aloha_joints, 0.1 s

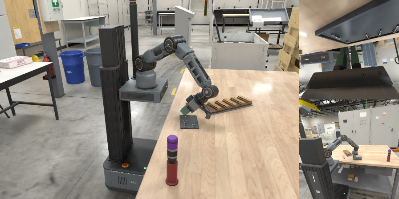R joints 37 54 81 -19 86 161, 359 -301 40, -70 12 -71, -16 -99 0, 13. Torso joints 432. Base. Camera 471 -1516 616, -23 89 -38, 97 24 -3
[0.644, 0.951, 1.414, -0.333, 1.506, 2.810, 0.14, 0.432, 0.000, 0.000, 0.000]

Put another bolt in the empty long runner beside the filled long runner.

[0.644, 0.969, 1.409, -0.333, 1.494, 2.814, 0.14, 0.432, 0.000, 0.000, 0.001]
